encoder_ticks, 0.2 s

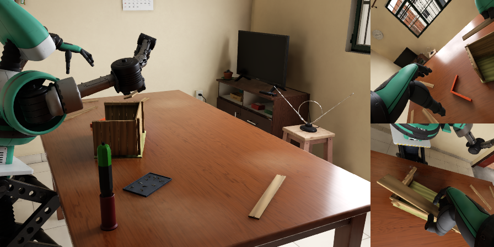R joints 117 20 -85 63 120 -108 -81, 547 -84 224, 9 -27 -96, -68 68 -26, 16, tips 17 26 106, 17 68 107, 6 45 62, -10 43 56, -22 42 51. L joints 58 59 -1 120 70 -92 11, 521 301 294, 26 0 -96, -90 35 -25, 96, tips 15 12 123, 21 -106 124, 4 -106 125, -13 -107 122, -28 -104 102. Torso joints 148. Base. Camera -379 -1313 582, 67 68 -30, 71 -70 0
3380,2274,1078,2760,3408,816,1124,16,17,26,106,17,68,107,6,45,62,-10,43,56,-22,42,51,2707,2723,2037,3413,2843,1002,2169,96,15,12,123,21,-106,124,4,-106,125,-13,-107,122,-28,-104,102,148,0,0,2048

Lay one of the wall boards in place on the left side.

3341,2294,1099,2793,3410,854,1074,1,18,35,103,19,59,103,6,45,62,-10,43,56,-21,41,51,2704,2723,2037,3413,2842,1003,2168,96,15,12,123,21,-106,124,4,-106,125,-13,-107,122,-28,-104,102,148,0,0,2048
